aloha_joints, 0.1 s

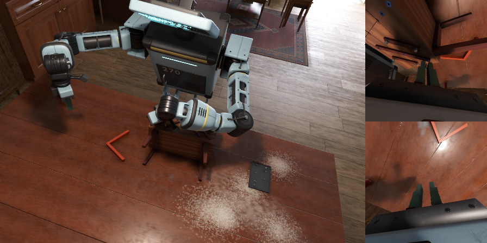R joints 115 57 -69 94 -91 108 -101, 524 -366 236, 0 0 -100, 67 74 -1, 18. L joints 102 18 -66 96 -77 95 126, 422 -9 184, -37 -33 -87, 73 -68 -6, 6. Torso joints 382. Base. Camera 1159 258 1019, -67 -14 -73, -30 95 9
[1.775, 0.319, -1.153, 1.680, -1.347, 1.664, 2.204, 0.05, 2.009, 0.998, -1.204, 1.649, -1.581, 1.885, -1.758, 0.17, 0.382, 0.000, 0.000, 0.000]

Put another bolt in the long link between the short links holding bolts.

[1.771, 0.317, -1.157, 1.676, -1.352, 1.660, 2.200, 0.00, 2.009, 0.998, -1.204, 1.649, -1.581, 1.884, -1.759, 0.17, 0.382, 0.000, 0.000, 0.000]
